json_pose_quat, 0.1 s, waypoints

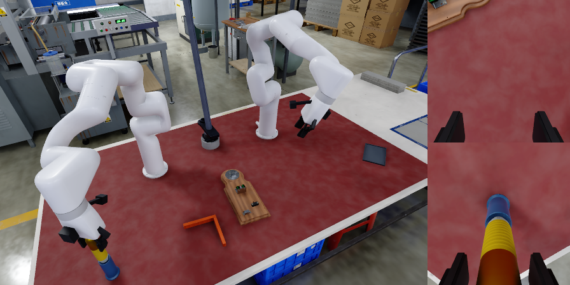R 507 -591 195, 1 0 -100, 62 79 1, 54. L 379 271 240, -20 -37 -91, -87 50 -1, 60. Camera 1057 -404 858, -74 30 -60, 41 91 -6
{"right": {"position": [0.507, -0.591, 0.195], "rotation": [0.002, 0.326, 0.945, 0.003], "gripper": 0.054}, "left": {"position": [0.379, 0.271, 0.240], "rotation": [0.185, 0.488, -0.846, 0.111], "gripper": 0.060}}

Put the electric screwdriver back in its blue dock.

{"right": {"position": [0.506, -0.591, 0.195], "rotation": [0.000, 0.323, 0.946, 0.003], "gripper": 0.060}, "left": {"position": [0.380, 0.271, 0.239]}}
